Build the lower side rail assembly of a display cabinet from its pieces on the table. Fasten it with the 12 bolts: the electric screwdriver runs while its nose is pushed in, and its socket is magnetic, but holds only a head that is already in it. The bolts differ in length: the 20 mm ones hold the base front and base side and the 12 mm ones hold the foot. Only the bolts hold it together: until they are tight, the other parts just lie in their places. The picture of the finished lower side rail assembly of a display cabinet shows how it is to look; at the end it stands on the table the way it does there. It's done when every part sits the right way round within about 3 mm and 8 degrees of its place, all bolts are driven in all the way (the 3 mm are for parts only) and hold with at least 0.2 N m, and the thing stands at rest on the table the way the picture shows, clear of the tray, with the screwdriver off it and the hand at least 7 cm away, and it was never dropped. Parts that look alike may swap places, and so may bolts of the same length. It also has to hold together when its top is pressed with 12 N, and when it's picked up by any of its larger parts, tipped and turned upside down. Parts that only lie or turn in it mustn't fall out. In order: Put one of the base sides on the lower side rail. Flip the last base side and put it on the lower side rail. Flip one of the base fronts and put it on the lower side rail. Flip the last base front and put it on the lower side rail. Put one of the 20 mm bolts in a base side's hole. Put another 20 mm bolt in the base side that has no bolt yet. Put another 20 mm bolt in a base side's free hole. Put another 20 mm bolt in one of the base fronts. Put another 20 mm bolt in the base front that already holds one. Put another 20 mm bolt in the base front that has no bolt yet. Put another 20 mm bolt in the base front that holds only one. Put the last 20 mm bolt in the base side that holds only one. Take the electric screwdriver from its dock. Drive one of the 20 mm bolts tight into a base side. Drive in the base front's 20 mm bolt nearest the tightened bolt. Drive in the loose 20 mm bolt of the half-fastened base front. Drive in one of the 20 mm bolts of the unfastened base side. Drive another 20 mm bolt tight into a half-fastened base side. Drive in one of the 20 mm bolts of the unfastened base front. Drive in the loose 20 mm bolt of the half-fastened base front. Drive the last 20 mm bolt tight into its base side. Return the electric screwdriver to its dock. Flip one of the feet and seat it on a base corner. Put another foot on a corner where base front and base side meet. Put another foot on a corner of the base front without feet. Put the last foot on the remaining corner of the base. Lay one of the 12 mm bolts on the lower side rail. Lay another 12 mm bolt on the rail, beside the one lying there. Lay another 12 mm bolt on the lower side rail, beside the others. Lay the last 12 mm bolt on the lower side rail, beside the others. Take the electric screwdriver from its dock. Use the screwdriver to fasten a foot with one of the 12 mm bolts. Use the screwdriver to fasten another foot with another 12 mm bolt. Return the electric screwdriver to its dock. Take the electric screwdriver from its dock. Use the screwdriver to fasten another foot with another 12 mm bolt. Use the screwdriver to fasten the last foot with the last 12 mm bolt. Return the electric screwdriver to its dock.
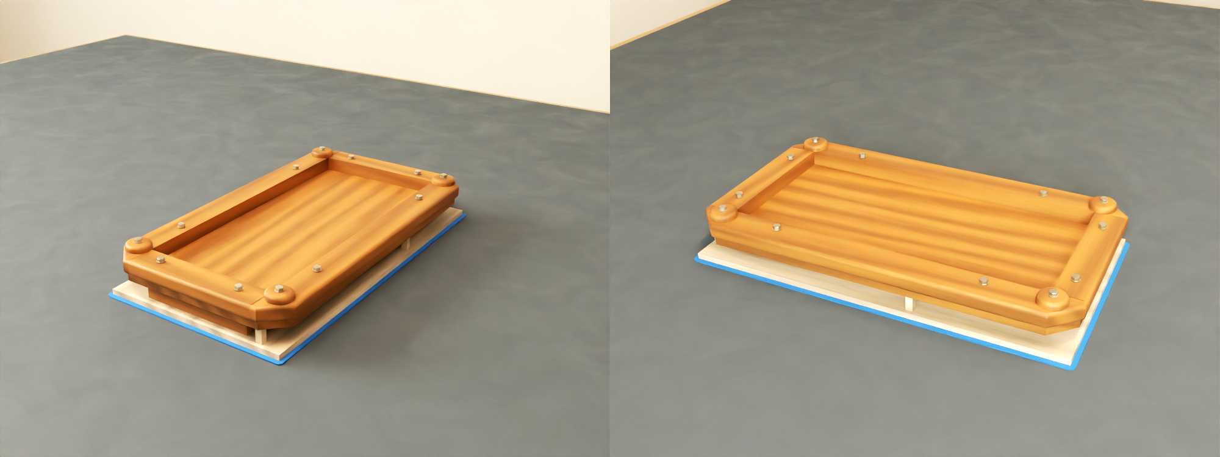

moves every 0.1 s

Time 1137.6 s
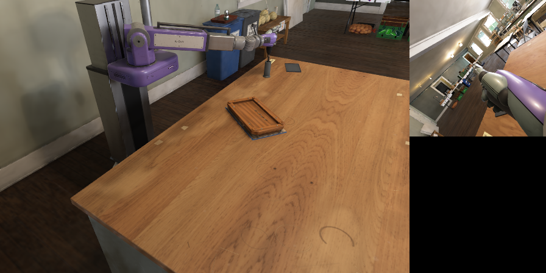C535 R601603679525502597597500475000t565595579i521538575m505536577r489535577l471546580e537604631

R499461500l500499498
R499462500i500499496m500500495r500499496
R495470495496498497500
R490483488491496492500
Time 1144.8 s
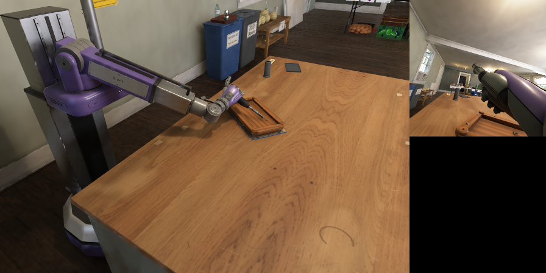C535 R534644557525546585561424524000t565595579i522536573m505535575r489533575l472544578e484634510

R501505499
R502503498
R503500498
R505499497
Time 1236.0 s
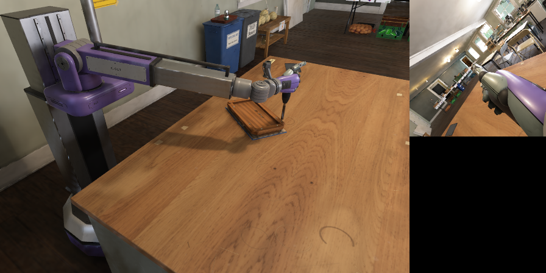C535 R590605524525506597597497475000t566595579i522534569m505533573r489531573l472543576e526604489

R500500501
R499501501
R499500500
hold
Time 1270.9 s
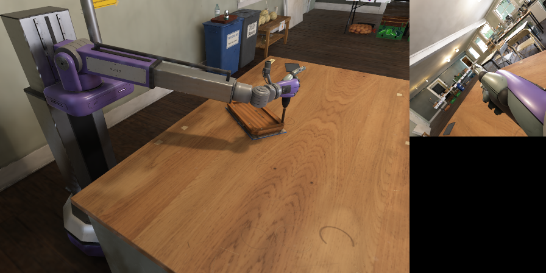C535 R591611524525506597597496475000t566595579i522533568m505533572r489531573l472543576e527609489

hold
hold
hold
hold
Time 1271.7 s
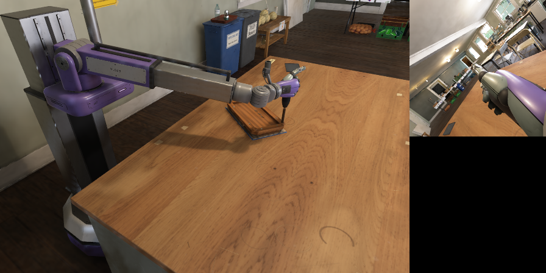C535 R591611524525506597597496475000t566595579i522533568m505533572r489531573l472543576e527609489

hold
hold
hold
hold
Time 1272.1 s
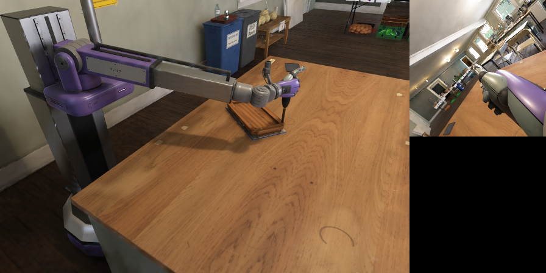C535 R591611524525506597597496475000t566595579i522533568m505533572r489531573l472543576e527609489

hold
hold
hold
hold
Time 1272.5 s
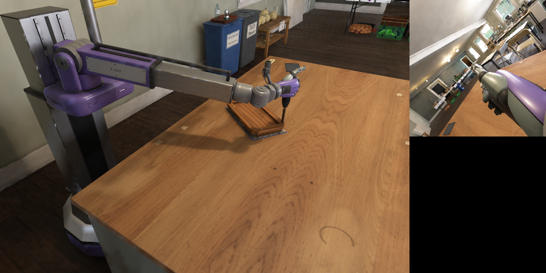C535 R591611524525506597597496475000t566595579i522533568m505533572r489531573l472543576e527609489

hold
hold
hold
hold
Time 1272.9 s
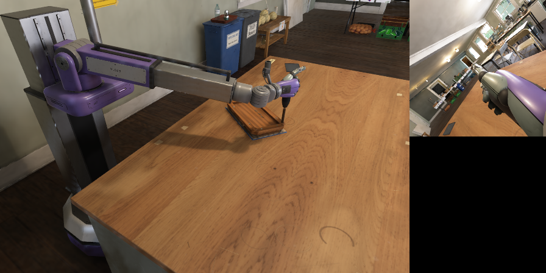C535 R591611524525506597597496475000t566595579i522533568m505533572r489531573l472543576e527609489

hold
hold
R499500500
R499494500
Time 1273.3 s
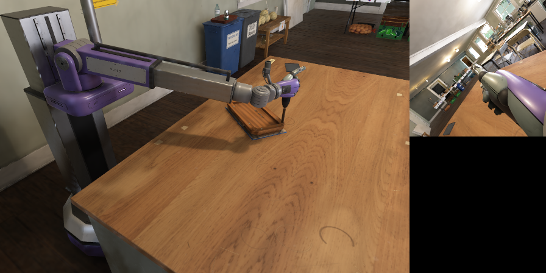C535 R591611524525506597597496475000t566595579i522533568m505533572r489531573l472543576e527608489

R498486500
R488486507498498496500
R475490518494496491500
R464498526491495487500
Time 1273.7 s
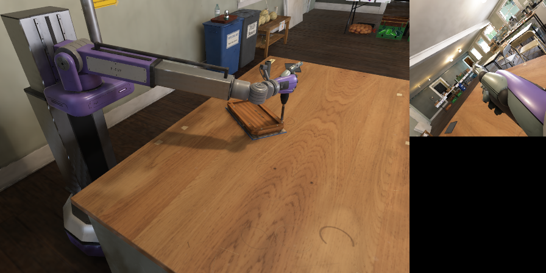C535 R586607528523508597597490478000t566595579i522533568m505533572r489531573l472543576e524606491

R459504528490494485500
R458508528489493485500
R458509527489493484500
R457512527488494483500
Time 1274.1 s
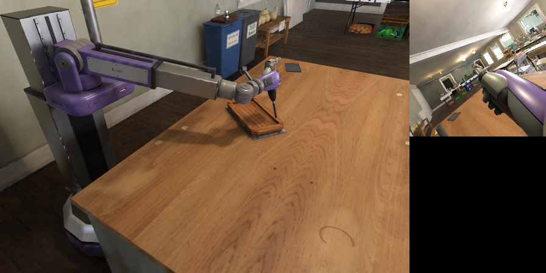C535 R570611539518518597594467489000t566595579i522533568m505533572r489531573l472543576e512610499

R457514525489494483500
R458517524489495483500
R459520523489495482500
R459521523490495482500
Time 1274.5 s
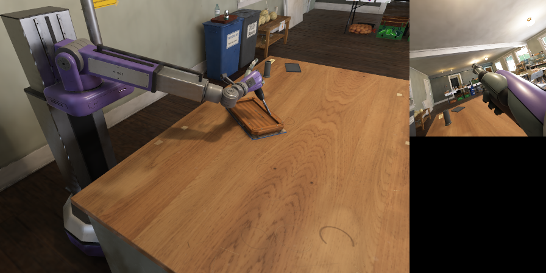C535 R553618549518528594583445501000t566595579i522533568m505533572r489531573l472543576e499617505

R460523522490495481500
R460526522490496480500
R462529521490497480500
R467530519492498482500
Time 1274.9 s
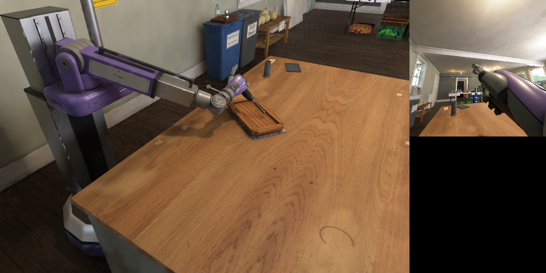C535 R537630558522535591565425512000t566595579i522533568m505533572r489531573l472543576e487627512

R473529516493498485500
R483524510495498490500
R491518504497499495500
R497510501498499498500
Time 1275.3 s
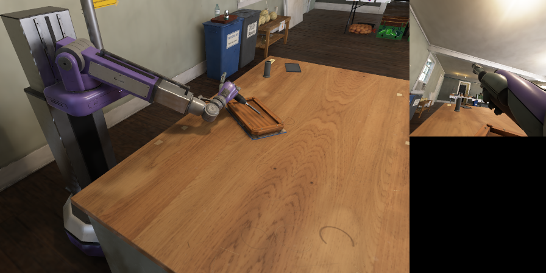C535 R530640563527536589553417518000t566595579i522533568m505533572r489531573l472543576e482636515

R498504500
hold
hold
hold
hold
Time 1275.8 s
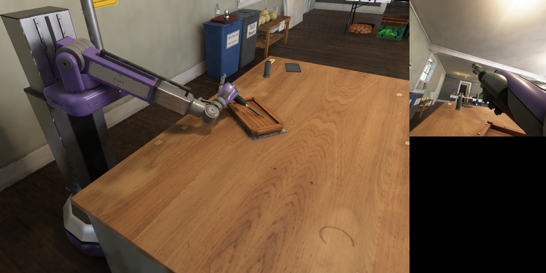C535 R530642563526537589553417519000t566595579i522533568m505533572r489531573l472543576e482637515

R499498499498500499500
hold
hold
hold
R499500500499501499500
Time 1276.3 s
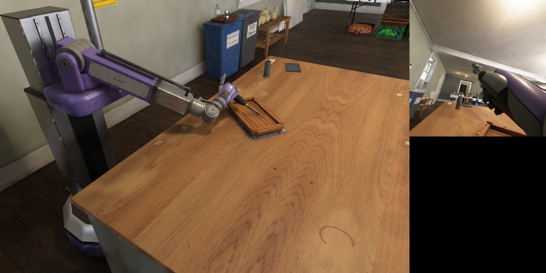C535 R530642563526538589553417520000t566595579i522533568m505533572r489531573l472543576e482637515

R501504500498502498500
R502506499497502497500
R502505498
R502502497
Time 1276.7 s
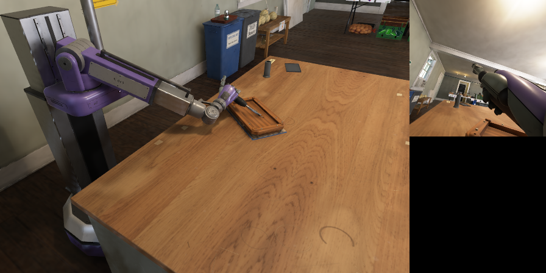C535 R531644563529539587551416520000t566595579i522533568m505533572r489531573l472543576e482639515

R502500497
R504499497
R507499495
R510498494
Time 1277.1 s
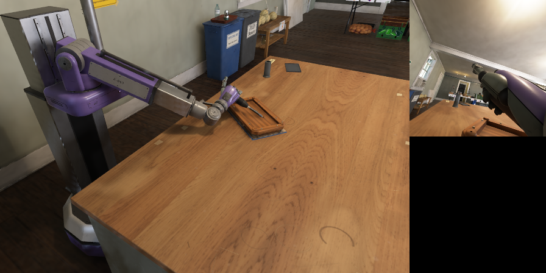C535 R533645562529539587551416520000t566595579i522533568m505533572r489531573l472543576e484639514

R511498493
R511498494
R511499494
R510499494
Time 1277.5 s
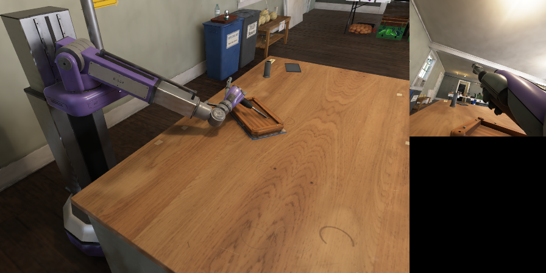C535 R538645559529539587551416520000t566595579i522533568m505533572r489531573l472543576e489640512

R510498495499502499500
R509498498499503500500
R508498502499504500500
R508498504499506500500
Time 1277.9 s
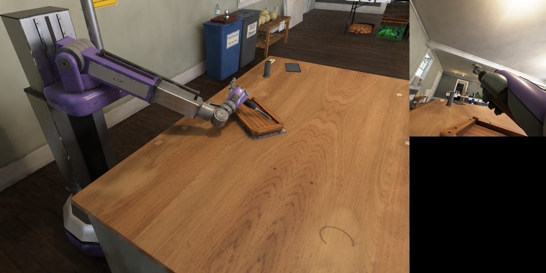C535 R542645558532539586552417519000t566595579i522533568m505533572r489531573l472543576e492640512

R508498504499507499500
R508499504499507499500
R508499504499506500500
R508498503499506500500
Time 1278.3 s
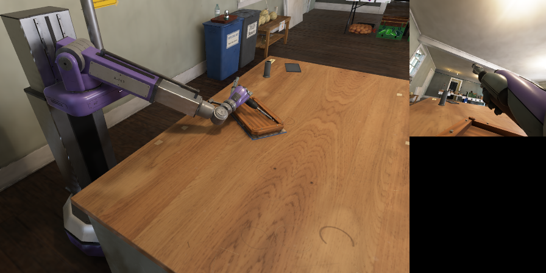C535 R546645560540539583553417514000t566595579i522533568m505533572r489531573l472543576e492640516

R508498499499506499500
R509498496499505499500
R510498495499505500500
R509498495500505500500
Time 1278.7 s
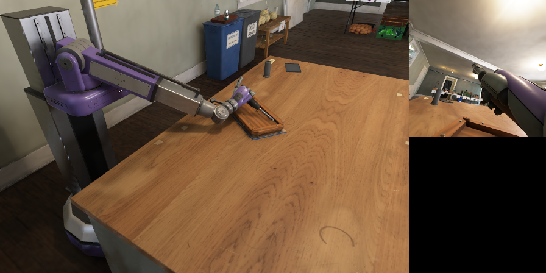C535 R551645559546539580554416510000t566595579i522533568m505533572r489531573l472543576e493640517

R509498496499505499500
R509498496499505499500
R510498496499506500500
R510498496500506500500
